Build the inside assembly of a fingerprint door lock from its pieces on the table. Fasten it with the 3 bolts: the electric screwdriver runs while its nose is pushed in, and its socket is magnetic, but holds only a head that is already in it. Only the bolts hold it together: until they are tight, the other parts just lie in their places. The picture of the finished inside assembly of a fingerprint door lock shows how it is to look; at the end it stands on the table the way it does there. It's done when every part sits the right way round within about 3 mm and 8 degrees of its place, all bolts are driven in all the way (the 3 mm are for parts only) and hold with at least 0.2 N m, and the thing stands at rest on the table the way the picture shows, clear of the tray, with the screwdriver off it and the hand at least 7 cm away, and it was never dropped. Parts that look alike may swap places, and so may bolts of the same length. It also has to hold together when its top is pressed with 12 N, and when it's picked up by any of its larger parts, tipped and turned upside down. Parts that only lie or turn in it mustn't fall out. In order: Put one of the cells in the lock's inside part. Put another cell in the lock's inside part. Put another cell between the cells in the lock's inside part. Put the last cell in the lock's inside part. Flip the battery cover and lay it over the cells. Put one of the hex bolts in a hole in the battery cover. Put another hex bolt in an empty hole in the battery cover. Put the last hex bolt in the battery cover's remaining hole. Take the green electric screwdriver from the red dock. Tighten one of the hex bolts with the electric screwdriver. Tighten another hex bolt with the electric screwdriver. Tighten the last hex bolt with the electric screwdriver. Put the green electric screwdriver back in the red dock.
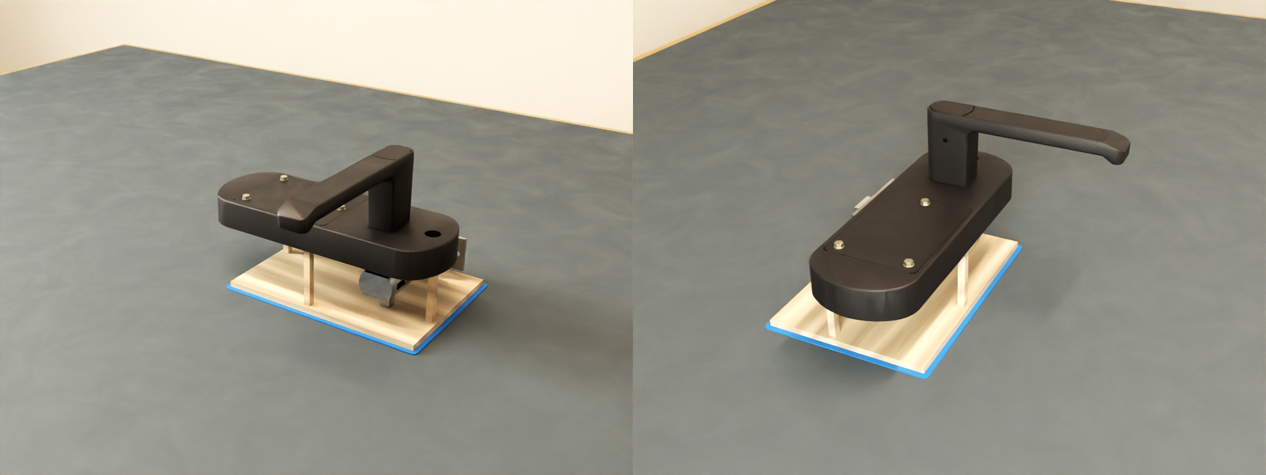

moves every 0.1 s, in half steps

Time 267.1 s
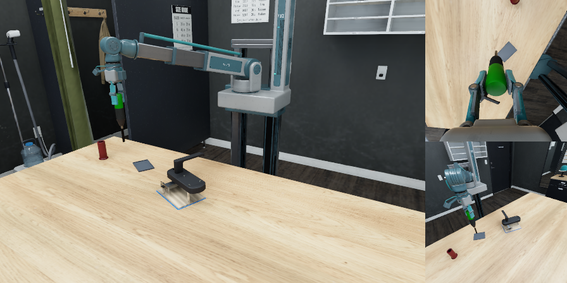C521 R392570565501600500529500596037e414518577

R403506592
R403508592
R405510592
R403510592
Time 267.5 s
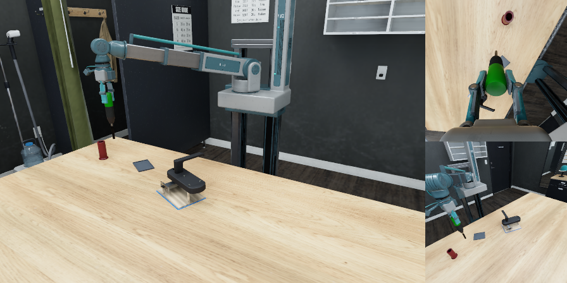C521 R378572578501600500529500596037e399519590

R401514592
R403516590
R408520585
R420524573
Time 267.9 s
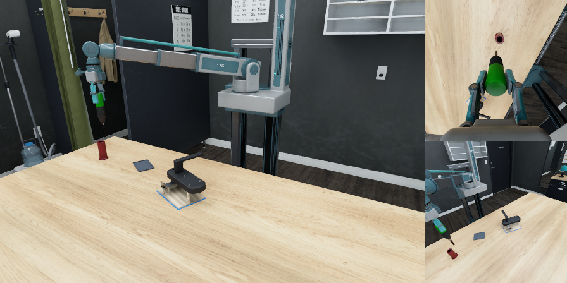C521 R362575593501600500529500596037e384522603

R440532554
R459540535
R478548518
R491550509
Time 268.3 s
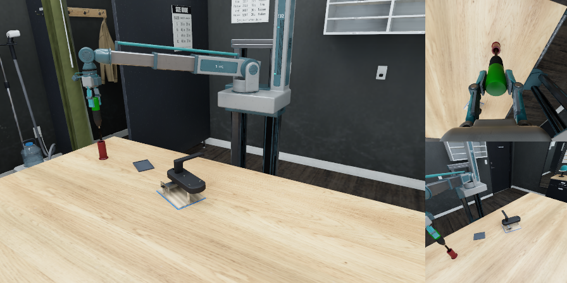C521 R353583601501600500529500596037e376528609

R499552504
R502554502
R502554500
R500554498
